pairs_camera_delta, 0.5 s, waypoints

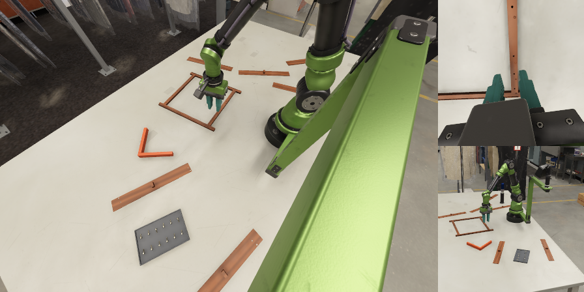R -19 -169 621, 0 48 88, 93 32 -18, 27. Camera 528, 0 -48 -88

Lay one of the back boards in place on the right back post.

position x=-107 y=+135 z=-85 rotation rx=-0.2 ry=-11.6 rz=-22.2 grip=-5
